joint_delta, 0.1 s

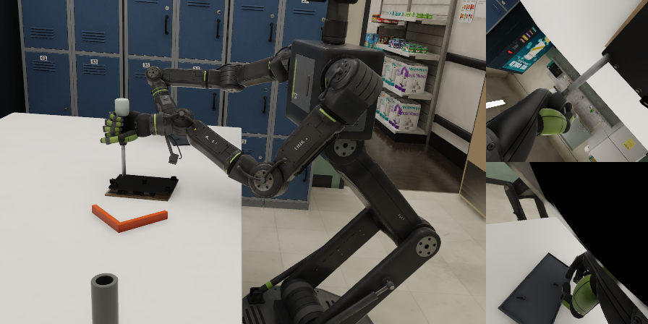R joints 54 55 -44 50 95 -113 -108, 415 -466 39, -17 -4 -99, -26 97 0, 0, tips 17 36 106, 19 58 108, 6 44 74, -10 40 66, -21 39 60. L joints 32 -6 -38 85 -38 -45 -46, 649 0 151, 86 50 -4, -50 86 12, 0, tips 35 -65 102, 20 -39 67, 6 -37 67, -9 -33 63, -21 -31 61. Torso joints 346. Base. Camera 553 1269 507, -22 -92 -31, -98 21 7

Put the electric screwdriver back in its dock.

R501498499497499499499499t500500500i500500500m500500500r500500500l500500499 L496501499493492507507500t499498499i502493490m500494491r499489490l500490487
